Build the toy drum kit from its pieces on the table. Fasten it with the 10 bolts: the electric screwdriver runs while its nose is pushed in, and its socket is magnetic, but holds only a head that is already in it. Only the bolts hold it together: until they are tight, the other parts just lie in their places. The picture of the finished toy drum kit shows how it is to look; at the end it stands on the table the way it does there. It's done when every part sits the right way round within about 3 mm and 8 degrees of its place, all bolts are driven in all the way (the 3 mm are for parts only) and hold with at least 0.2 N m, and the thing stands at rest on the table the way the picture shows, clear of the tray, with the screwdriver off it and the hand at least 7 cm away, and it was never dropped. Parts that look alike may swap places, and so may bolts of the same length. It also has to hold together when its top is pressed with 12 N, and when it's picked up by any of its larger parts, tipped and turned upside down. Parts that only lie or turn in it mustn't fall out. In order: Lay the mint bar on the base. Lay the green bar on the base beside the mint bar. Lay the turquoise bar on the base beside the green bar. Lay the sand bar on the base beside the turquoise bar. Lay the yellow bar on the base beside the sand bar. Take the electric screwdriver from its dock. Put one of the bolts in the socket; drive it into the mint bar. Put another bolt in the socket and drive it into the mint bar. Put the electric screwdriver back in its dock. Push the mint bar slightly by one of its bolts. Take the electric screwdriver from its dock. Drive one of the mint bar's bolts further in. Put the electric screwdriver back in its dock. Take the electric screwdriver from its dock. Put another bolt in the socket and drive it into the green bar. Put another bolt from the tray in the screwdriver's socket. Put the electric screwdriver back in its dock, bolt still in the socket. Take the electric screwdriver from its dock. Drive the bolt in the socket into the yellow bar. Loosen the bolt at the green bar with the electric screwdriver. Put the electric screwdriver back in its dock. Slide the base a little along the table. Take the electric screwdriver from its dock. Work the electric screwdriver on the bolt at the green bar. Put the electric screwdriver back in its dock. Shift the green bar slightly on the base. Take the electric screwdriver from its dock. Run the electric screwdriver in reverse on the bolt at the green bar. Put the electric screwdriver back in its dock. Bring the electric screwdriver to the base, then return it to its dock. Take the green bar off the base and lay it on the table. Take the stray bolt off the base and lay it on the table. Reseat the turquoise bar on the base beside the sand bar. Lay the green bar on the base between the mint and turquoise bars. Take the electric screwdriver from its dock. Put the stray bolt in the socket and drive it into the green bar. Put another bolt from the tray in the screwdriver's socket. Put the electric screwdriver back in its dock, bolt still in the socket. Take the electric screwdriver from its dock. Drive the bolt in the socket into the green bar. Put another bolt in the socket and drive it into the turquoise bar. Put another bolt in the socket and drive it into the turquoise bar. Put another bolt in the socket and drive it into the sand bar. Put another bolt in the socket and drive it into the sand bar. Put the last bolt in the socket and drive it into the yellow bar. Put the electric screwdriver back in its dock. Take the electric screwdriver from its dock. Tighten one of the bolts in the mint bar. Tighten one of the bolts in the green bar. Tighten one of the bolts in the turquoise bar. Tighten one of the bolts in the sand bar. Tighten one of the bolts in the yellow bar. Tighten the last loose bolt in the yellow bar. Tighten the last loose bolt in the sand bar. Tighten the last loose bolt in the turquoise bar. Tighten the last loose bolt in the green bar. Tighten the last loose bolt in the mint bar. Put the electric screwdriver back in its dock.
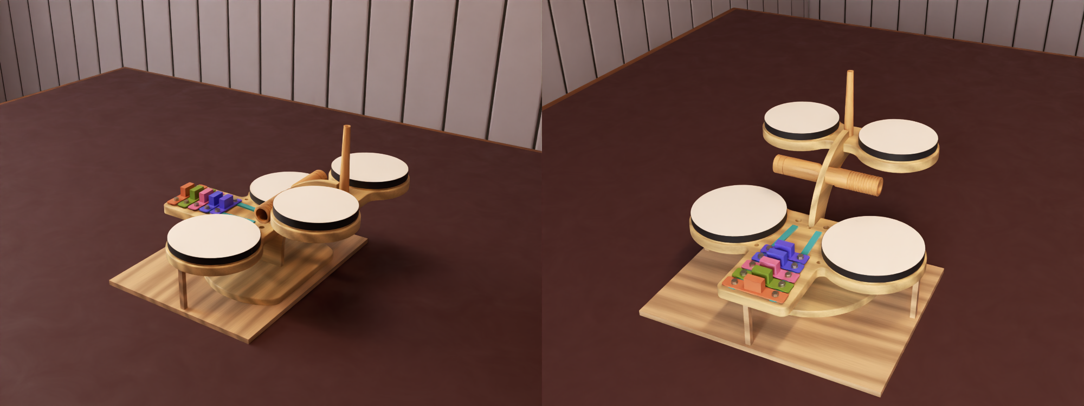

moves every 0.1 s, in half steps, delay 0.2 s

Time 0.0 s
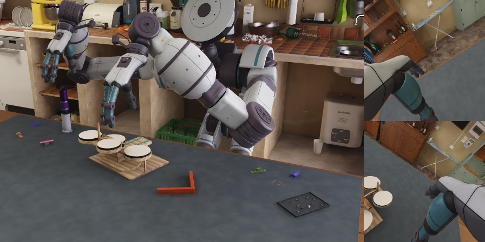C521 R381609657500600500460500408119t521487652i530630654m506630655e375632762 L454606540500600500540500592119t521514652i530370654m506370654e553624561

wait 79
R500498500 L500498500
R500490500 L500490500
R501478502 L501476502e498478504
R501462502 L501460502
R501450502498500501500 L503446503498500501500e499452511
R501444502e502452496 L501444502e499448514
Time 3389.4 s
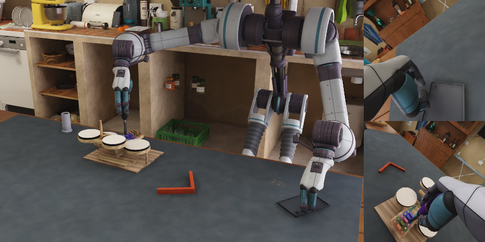C521 R440647662501600498490499401025t521536653i533580655m509582654e448608801 L599689542500600500542500591003t524458633i527425636m508446593e664683653

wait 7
R501498502
hold
R498498501
hold
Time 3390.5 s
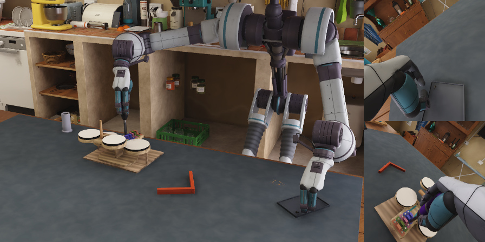C521 R440647662501600498490499401025t521536653i533580655m509582654e448608802 L599689542500600500542500591003t524458633i527425636m508446593e664683653

R499498498
hold
R501498497
R502500499
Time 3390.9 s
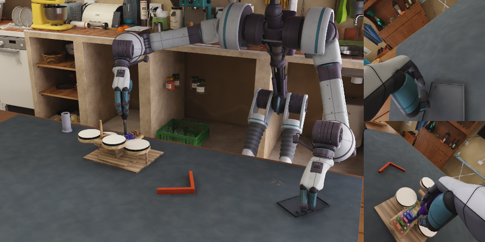C521 R440647662502600498490499401025t521536653i533580655m509582654e448608801 L599689542500600500542500591003t524458633i527425636m508446593e664683653

R504498500t501523492
R504498502
R502498503
R500498504
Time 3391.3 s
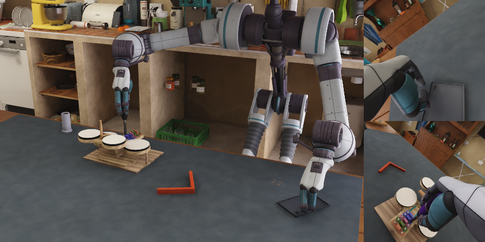C521 R441647662501600499490499401025t521536653i533580655m509583654e448608801 L599689542500600500542500591003t524458633i527425636m508446593e664683653

Rt501524492
R498500504
R497500502
hold
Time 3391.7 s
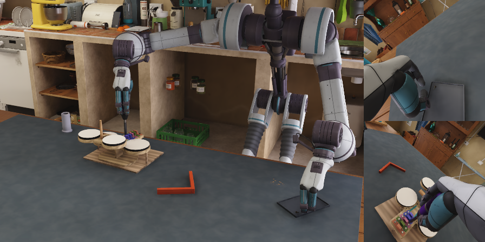C521 R440647662501600498490498401025t521536653i533580655m509582654e448607802 L599689542500600500542500591003t524458633i527425636m508446593e664683653

R499498498
R499500498
R501500497
hold
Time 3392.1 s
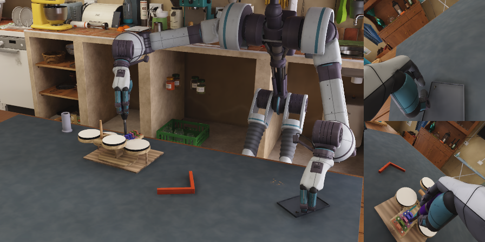C521 R440647662501600498490498401025t521536653i533580655m509582654e448608802 L599689542500600500542500591003t524458633i527425636m508446593e664683653

R502498499
R501498502m499484493
hold
hold
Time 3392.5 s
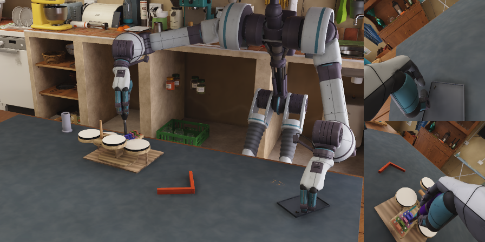C521 R440647662501600498490499401025t521536653i533580655m509582654e448608801 L599689542500600500542500591003t524458633i527425636m508446593e664683653

Ri499491497
hold
Rt501525492
Rt501526491m500484493
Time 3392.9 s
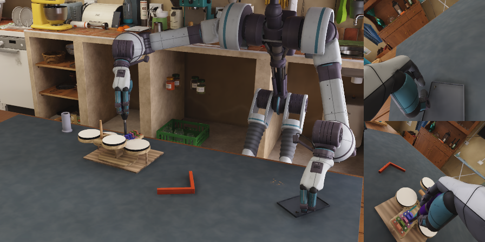C521 R440647662501600498490499401024t521536653i533580654m508582654e448608802 L599689542500600500542500591003t524458633i527425636m508446593e664683653

hold
hold
Rm499483493
hold
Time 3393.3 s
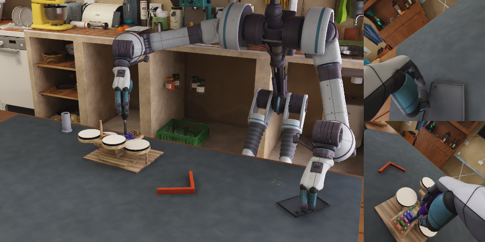C521 R440647662501600499490499401024t521536653i534580654m509582654e448608802 L599689542500600500542500591003t524458633i527425636m508446593e664683653

hold
hold
hold
hold
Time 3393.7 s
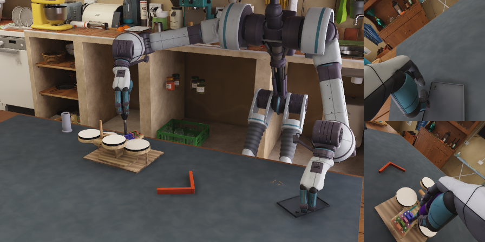C521 R440647662501600499490499401024t521536653i534580654m509582654e448608802 L599689542500600500542500591003t524458633i527425636m508446593e664683653

hold
hold
hold
hold
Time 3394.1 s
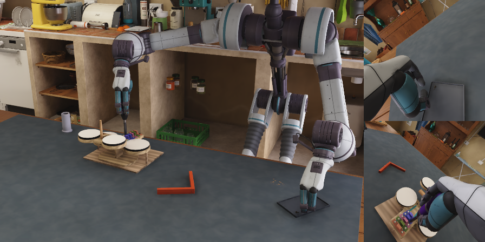C521 R440647662501600499490499401024t521536653i534580654m509582654e448608802 L599689542500600500542500591003t524458633i527425636m508446593e664683653

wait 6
R500500500
R499502498
R499506498i498491497
R500508500
R500510500t502527491
R500510500i499490498
Rt502528490i499490497
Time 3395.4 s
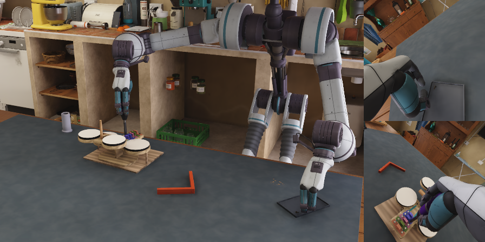C521 R440648662501600498490499401024t521537653i533580654m509582654e448609801 L599689542500600500542500591003t524458633i527425636m508446593e664683653

R501508502
hold
Rt501527491
hold
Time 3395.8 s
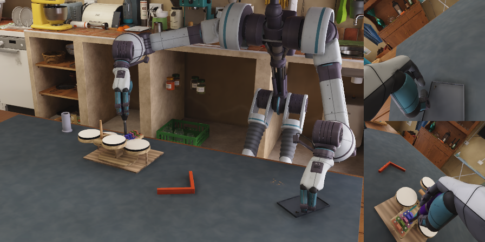C521 R440648662501600498490498401024t522537652i534580654m509582654e448608802 L599689542500600500542500591003t524458633i527425636m508446593e664683653

hold
hold
R500502500
R499500498
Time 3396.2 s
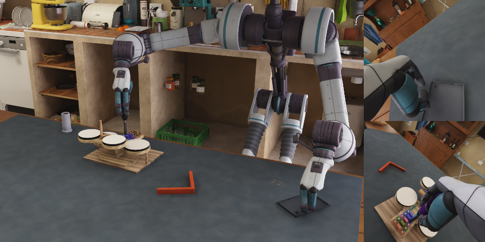C521 R440648662501600498490498401024t521537653i534580654m509582654e448608802 L599689542500600500542500591003t524458633i527425636m508446593e664683653

R499498498
R500498500
R501496502
R501494502
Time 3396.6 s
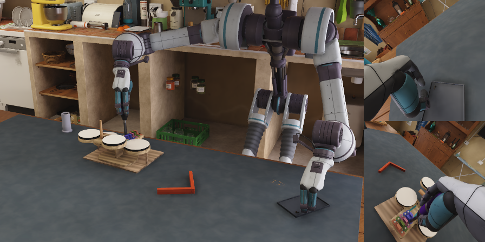C521 R440648662501600499490499401024t521537653i534580654m509582654e448608801 L599689542500600500542500591003t524458633i527425636m508446593e664683653

hold
R500490500
R500488500
R502488499
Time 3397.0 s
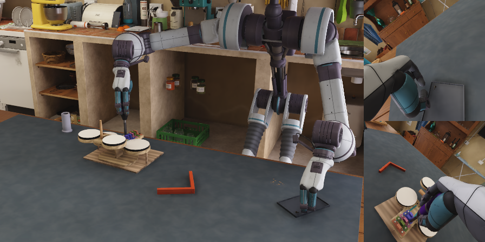C521 R440648662501600499490499401024t521536653i534580654m509582654e448608802 L599689542500600500542500591003t524458633i527425636m508446593e664683653

R502494499
hold
hold
Rt502526491i498491498
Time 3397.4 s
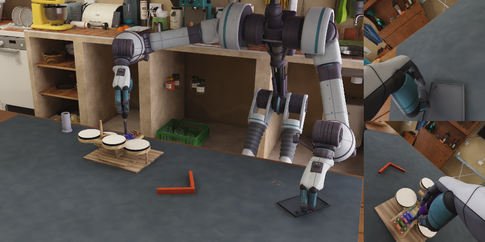C521 R440646662501600498490499401024t521537653i534580654m509582654e448608801 L599689542500600500542500591003t524458633i527425636m508446593e664683653

hold
hold
Rt501526491
Rm500484493
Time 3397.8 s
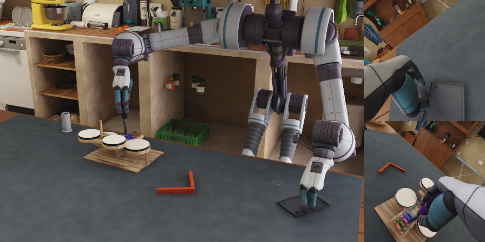C521 R440646662501600499490499401024t522536653i533580655m509582654e448608801 L599689542500600500542500591003t524458633i527425636m508446593e664683653

R500496500
R500490500t501525491
R500480500
R500474500
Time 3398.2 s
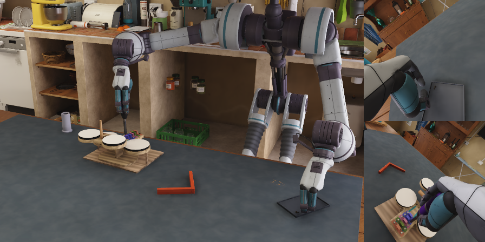C521 R440645662501600499490499401024t522536653i533580655m509582654e448608801 L599689542500600500542500591003t524458633i527425636m508446593e664683653

R499476498
R499482498
R500490500
hold
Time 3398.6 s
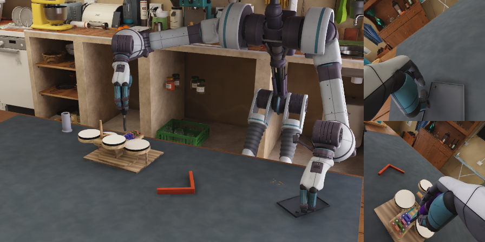C521 R440641662501600499490499401024t522536652i533580655m509582654e447607800 L599689542500600500542500591003t524458633i527425636m508446593e664683653

hold
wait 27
L495500503
L489502505
L479506508500498500500
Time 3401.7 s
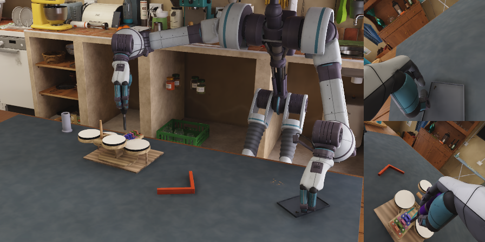C521 R440641662501600499490499401024t522536652i533580655m509582654e447607800 L599689542500600500542500591003t524458633i527425636m508446593e664683653

L473508510
L474512511
L481512507
L490514504
